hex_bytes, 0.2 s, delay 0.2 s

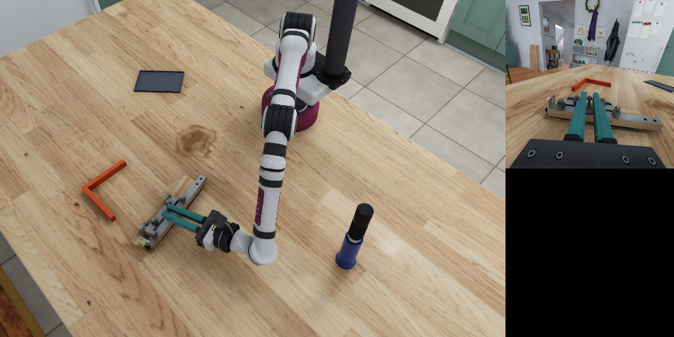R -202 878 526, -89 7 45, 45 -2 89, 11. Camera 940, 0 80 60, 100 0 0

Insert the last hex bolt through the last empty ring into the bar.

7C57FC808800800800EAD
